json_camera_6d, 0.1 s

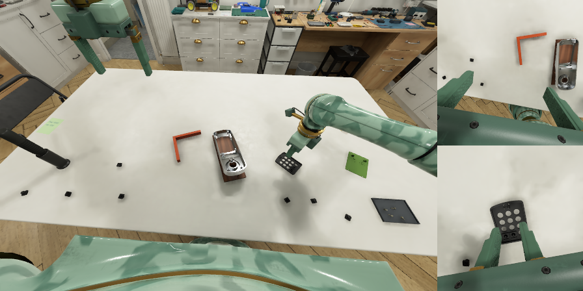R 283 23 560, 0 57 82, 75 -55 38, 30. L -233 -188 356, 0 57 82, 100 6 -4, 110. Base. Camera 1310, 0 -57 -82
{"right": {"position": [0.283, 0.023, 0.560], "rotation": [-0.666, -0.610, 0.429, 0.746, -0.548, 0.379], "gripper": 0.030}, "left": {"position": [-0.233, -0.188, 0.356], "rotation": [0.069, -0.823, 0.564, 0.998, 0.056, -0.039], "gripper": 0.110}, "base": [0.000, 0.000, 0.000]}

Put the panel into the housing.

{"right": {"position": [0.282, 0.025, 0.563], "rotation": [-0.668, -0.611, 0.425, 0.744, -0.551, 0.378], "gripper": 0.030}, "left": {"position": [-0.233, -0.188, 0.356], "rotation": [0.069, -0.823, 0.564, 0.998, 0.056, -0.039], "gripper": 0.110}, "base": [0.000, 0.000, 0.000]}
